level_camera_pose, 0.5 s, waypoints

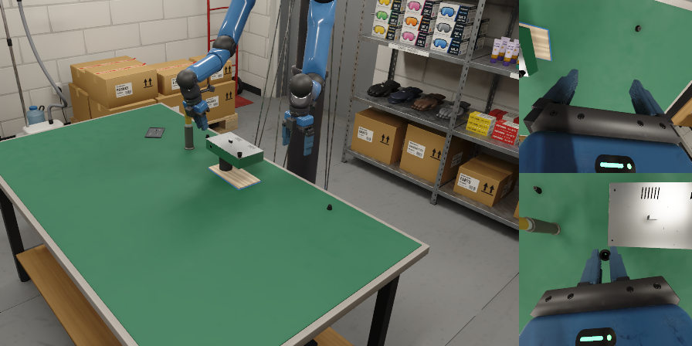R -205 763 1781, 22 94 27, 77 1 -64, 19. L 154 714 1507, 0 100 0, 67 0 -74, 94. Base. Camera 965, 2 48 88, 100 -3 0
R449691695522594527577501436019 L539678627500600500567500426094 B500500500

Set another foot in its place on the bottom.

R451695694521594526577500436000
